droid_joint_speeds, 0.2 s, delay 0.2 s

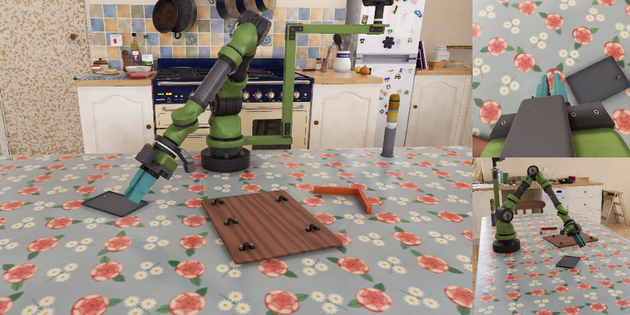R joints -23 39 -52 122 -55 -1 93, 404 -244 68, 35 -57 -74, -79 -61 10, 12. Camera 1259 -83 433, -95 9 -31, 9 100 1

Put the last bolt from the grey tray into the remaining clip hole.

[1.19, -0.23, 0.79, -0.25, 0.76, 0.92, -0.54, 0.87]
